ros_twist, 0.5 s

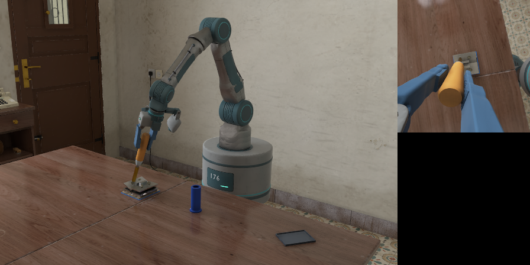R 486 -157 977, 1 -33 -94, -85 49 -18, 32. Base. Camera 1752 979 1505, -79 -55 -27, -57 82 1

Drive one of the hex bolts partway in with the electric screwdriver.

twist: {linear: {x: -0.001, y: -0.002, z: -0.008}, angular: {x: 0.00, y: 0.00, z: 0.00}}
gripper: {position: 0.000}
cmd_vel: {linear: {x: 0.000, y: 0.000}, angular: {z: 0.000}}
